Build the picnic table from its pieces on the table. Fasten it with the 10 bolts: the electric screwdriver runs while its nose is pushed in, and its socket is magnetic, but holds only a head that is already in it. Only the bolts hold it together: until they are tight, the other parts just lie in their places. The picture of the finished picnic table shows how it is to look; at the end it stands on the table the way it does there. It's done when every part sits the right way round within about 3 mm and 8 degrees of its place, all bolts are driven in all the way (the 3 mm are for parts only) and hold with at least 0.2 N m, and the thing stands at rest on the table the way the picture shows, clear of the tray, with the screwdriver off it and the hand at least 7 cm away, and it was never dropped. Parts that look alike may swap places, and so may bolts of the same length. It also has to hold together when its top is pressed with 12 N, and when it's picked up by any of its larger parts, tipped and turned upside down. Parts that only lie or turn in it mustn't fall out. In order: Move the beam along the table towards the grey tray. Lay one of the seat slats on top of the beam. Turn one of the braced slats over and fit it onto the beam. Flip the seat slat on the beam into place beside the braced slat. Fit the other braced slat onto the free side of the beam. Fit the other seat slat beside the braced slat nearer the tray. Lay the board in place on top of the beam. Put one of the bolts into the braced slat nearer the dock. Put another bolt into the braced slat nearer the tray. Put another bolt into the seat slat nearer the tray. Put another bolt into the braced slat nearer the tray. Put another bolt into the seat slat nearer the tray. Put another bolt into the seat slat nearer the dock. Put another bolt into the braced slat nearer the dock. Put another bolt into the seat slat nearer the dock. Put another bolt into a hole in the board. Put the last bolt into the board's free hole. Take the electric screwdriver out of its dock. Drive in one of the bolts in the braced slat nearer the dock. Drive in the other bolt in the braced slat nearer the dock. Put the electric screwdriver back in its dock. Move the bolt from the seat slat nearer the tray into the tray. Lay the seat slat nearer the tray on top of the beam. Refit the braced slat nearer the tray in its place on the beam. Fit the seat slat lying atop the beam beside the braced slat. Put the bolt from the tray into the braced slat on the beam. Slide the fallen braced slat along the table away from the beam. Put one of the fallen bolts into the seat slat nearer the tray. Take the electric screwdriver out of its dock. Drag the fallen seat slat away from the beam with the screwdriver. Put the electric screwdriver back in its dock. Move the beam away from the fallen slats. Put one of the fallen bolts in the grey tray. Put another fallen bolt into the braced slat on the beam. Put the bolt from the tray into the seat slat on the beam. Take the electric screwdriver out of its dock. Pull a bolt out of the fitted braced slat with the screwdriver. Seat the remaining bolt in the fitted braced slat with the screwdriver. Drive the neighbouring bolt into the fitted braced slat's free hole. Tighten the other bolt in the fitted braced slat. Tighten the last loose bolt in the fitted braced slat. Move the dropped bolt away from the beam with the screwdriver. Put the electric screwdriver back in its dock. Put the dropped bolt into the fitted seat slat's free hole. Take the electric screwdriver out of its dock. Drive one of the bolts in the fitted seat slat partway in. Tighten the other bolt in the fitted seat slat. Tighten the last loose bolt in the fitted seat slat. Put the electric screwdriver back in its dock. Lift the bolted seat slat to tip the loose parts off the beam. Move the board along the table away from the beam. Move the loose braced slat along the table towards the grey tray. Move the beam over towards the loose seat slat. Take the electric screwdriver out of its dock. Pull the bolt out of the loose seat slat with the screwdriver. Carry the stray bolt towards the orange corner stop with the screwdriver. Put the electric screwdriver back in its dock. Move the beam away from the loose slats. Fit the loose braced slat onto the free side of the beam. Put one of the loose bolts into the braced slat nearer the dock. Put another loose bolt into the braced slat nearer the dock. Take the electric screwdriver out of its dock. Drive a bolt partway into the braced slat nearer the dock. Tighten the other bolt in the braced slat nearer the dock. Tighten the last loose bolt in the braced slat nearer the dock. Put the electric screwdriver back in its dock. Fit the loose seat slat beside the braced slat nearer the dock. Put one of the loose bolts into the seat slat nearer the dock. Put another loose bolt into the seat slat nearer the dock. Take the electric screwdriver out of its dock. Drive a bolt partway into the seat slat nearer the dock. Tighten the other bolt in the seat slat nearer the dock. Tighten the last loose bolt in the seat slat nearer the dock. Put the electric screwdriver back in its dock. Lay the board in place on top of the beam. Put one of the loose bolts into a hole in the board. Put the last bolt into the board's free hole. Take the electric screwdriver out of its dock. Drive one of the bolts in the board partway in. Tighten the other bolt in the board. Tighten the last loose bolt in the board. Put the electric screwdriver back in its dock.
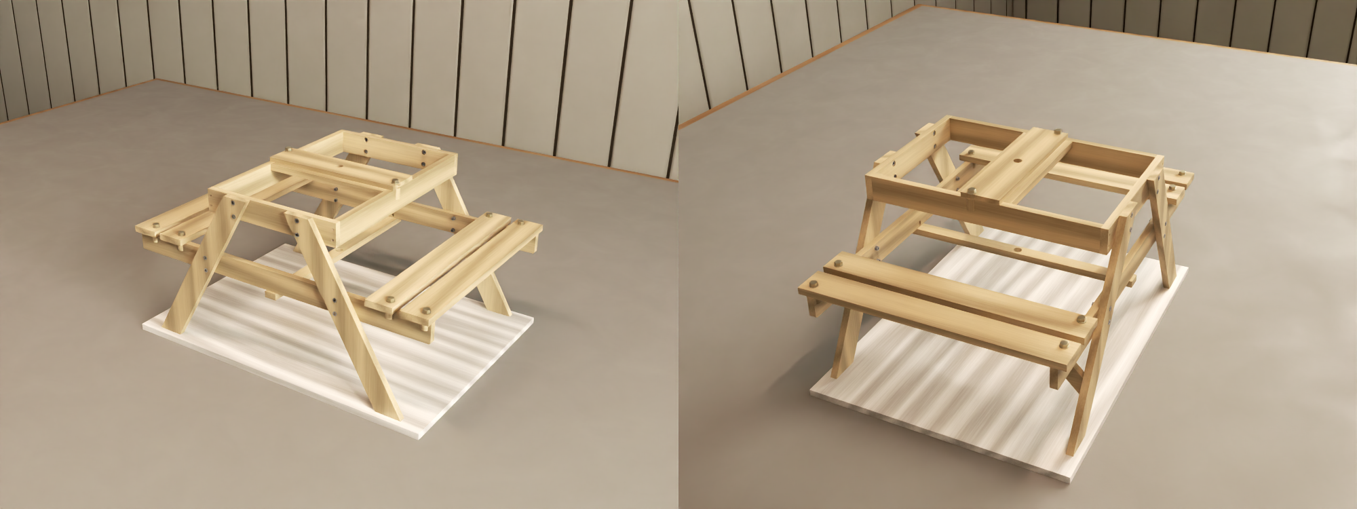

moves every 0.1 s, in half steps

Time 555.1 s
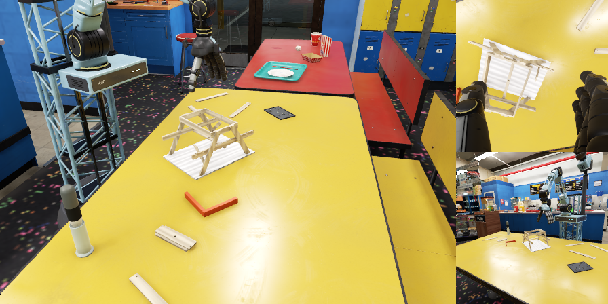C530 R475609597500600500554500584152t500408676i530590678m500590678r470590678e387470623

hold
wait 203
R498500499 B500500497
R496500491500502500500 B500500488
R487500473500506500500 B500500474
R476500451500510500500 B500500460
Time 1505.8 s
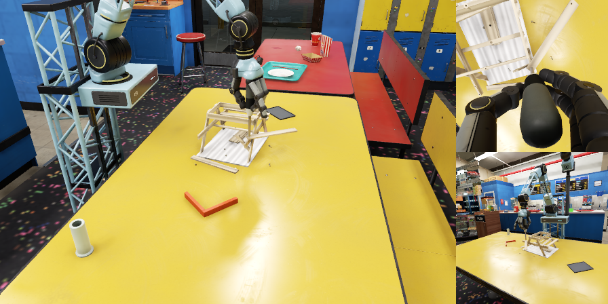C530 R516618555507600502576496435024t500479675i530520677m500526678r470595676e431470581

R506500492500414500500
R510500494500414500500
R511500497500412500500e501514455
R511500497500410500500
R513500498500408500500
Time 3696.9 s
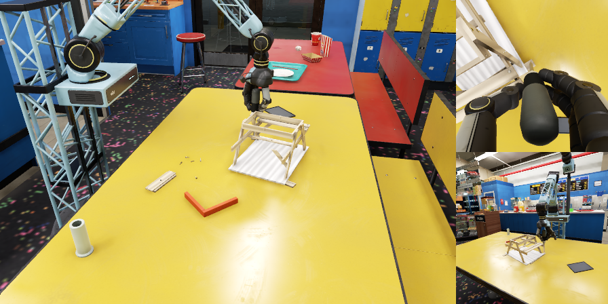C530 R530640605497600504453495588023t500479675i530519677m500525678r470595676e446495618

R502496492500574500500e498504529
R502496492500580500500
R500496491500580500500
R497496489500578500500e498504533
R496496491500578500500
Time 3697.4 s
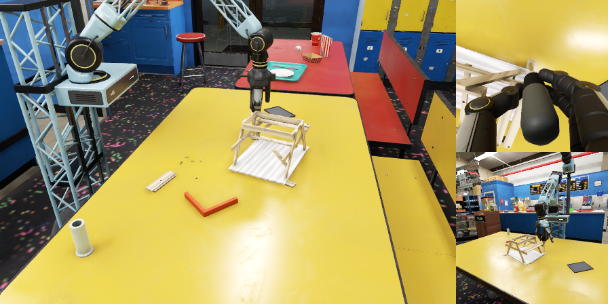C530 R530640603501600505518495598023t500479675i530519677m500525678r470595676e445497626

R495496493500578500500
R493496492500578500500
R492496494500576500500e496508541
R493496496500576500500
R492496498501578503500
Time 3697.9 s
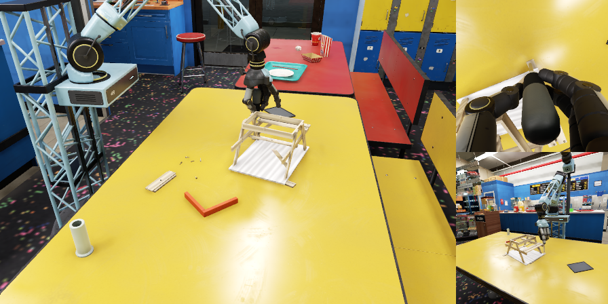C530 R529640601504600503584495554023t500479675i530519677m500525678r470595676e444498636

R491496495502578501500
R491498495500578500500e496514546
R491496500500578500500
R492496502500570500500
R496496498500518500500
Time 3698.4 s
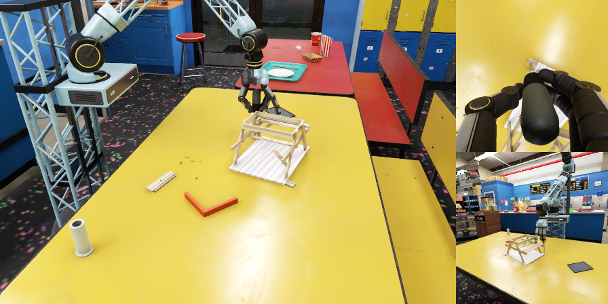C530 R527640601505600500599495491023t500479675i530519677m500525678r470595676e443502647

R504496497500458500500e502492479
R508496498500426500500
R508496502500420500500
R508496502500422500500
R508496502500422500500e505490462
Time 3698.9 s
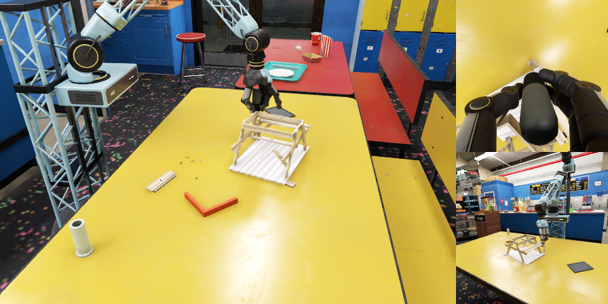C530 R528640601504600502587495549023t500479675i530519677m500524678r470595676e444499637

R507496504502422501500
R506496506502422501500
R506494506500422500500e503494465
R504494509500422500500
R502496510500422500500
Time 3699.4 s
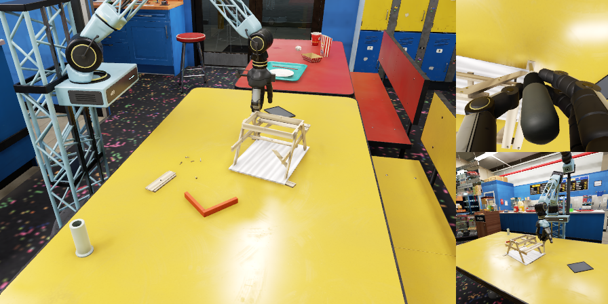C530 R530640603501600504531495595023t500479675i530519677m500524678r470595676e445497628

R501496507502422501500e502496467
R501496507502422501500
R500496509500422500500
R496496507500424500500e501494473
R496496507502430501500
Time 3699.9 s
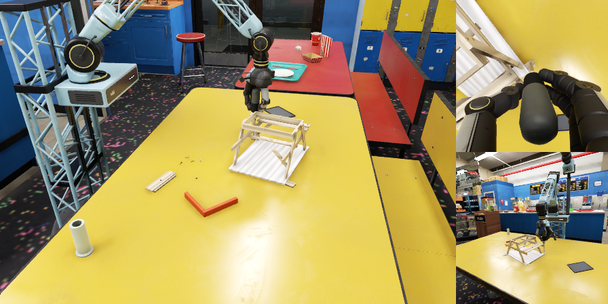C530 R530640605497600504453495588023t500479675i530519677m500524678r470595676e445496619

R498496504502482501500
R501494494500542500500e498502517
R501494494500574500500
R501496494500580500500
R498498490500580500500e498504533
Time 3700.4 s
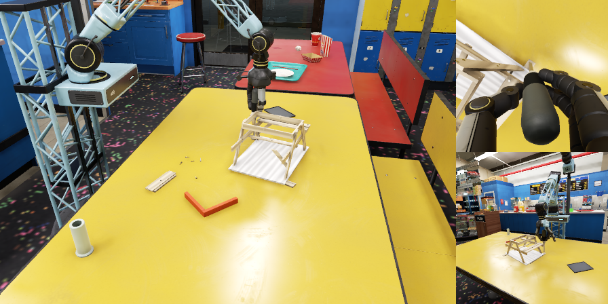C530 R530640603499600505496495600023t500479675i530519677m500524678r470595676e445496622

R497496489500578500500
R498496492500578500500
R496496491499578502500
R493496492499578502500e497508539
R494496494500578500500
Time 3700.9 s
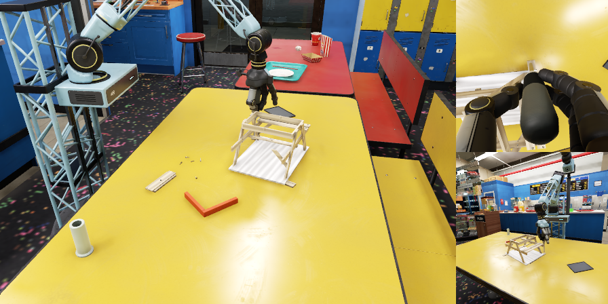C530 R529640601503600504565495576022t500479675i530519677m500524678r470595676e445497631

R493494496500576500500
R491494495500576500500e497508544
R490496497500578500500
R489498499500578500500
R489496499500578500500e496516546
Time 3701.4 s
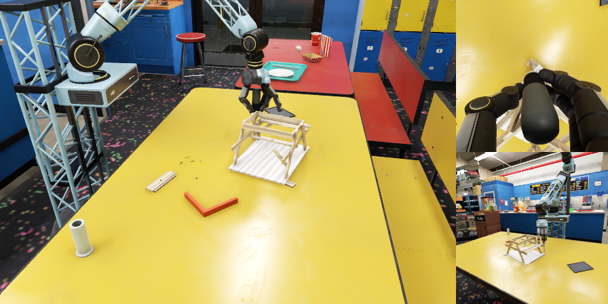C530 R527640600505600501599495513022t500479675i530519677m500524678r470595676e443500642

R491496500500570500500
R497496501500522500500i500479491
R504496497500468500500
R506494497502438501500e503488465
R506496501502432501500
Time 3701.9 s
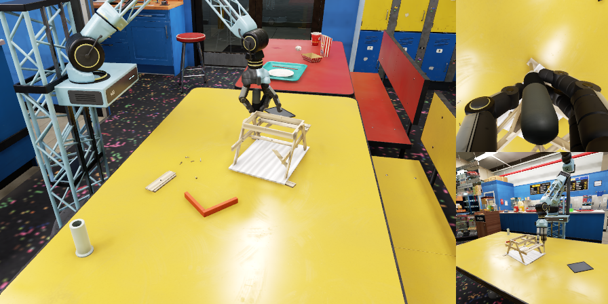C530 R527640600505600501599495515022t500479675i530519677m500524678r470595676e443500644

R508498502500434500500
R507496499500434500500
R506496501501434498500
R505496503501434498500e502492467
R504496505500434500500
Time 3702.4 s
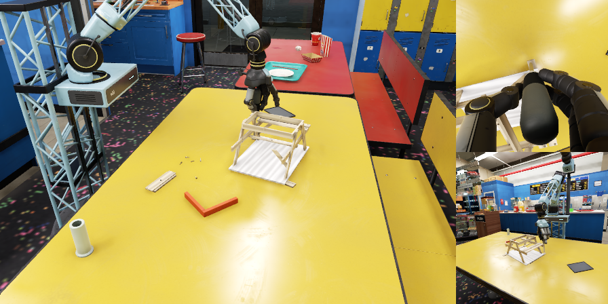C530 R529640601503600504566495575022t500479675i530519677m500524678r470595676e444498634

R505496507502436501500
R504496502502460501500
R503496499500486500500
hold
hold
